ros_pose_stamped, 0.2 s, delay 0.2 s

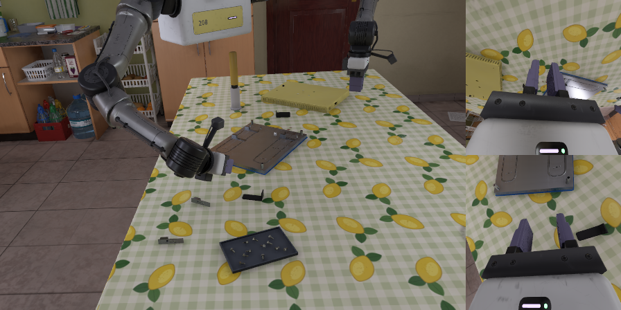R 486 -295 80, -38 74 -55, 89 45 0, 44. L 482 268 164, 0 -1 -100, 47 -88 1, 18. Base. Camera 1233 -763 571, -73 50 -47, 59 81 -6
right_pose: {position: {x: 0.4862, y: -0.2952, z: 0.0803}, orientation: {x: -0.461, y: -0.749, z: -0.247, w: 0.407}}
right_gripper: {position: 0.0441}
left_pose: {position: {x: 0.4818, y: 0.2680, z: 0.1637}, orientation: {x: 0.970, y: 0.242, z: -0.001, w: 0.006}}
left_gripper: {position: 0.0175}
base: {forward: 0.0000, left: 0.0000, turn_left: 0.000}

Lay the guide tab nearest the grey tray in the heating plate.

right_pose: {position: {x: 0.4849, y: -0.2936, z: 0.0793}, orientation: {x: -0.461, y: -0.749, z: -0.248, w: 0.406}}
left_pose: {position: {x: 0.4806, y: 0.2695, z: 0.1635}, orientation: {x: 0.970, y: 0.242, z: -0.001, w: 0.005}}
base: {forward: 0.0569, left: -0.0440, turn_left: 0.140}
